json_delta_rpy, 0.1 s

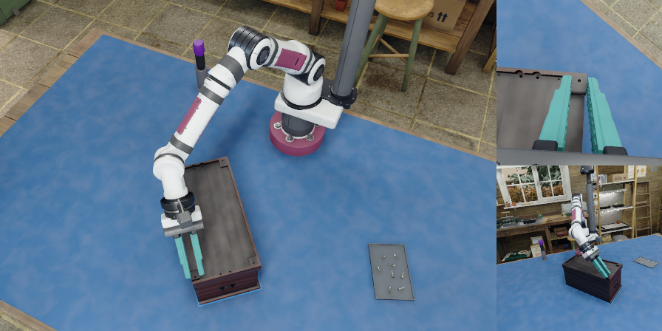R 574 -31 169, 49 41 -77, 64 -77 0, 18. Camera 835 221 1068, -51 -24 -82, -42 91 0

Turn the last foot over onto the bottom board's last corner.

{"arm": {"position": {"x": 0.4, "y": 0.0, "z": -0.9}, "grip": 0.00}}
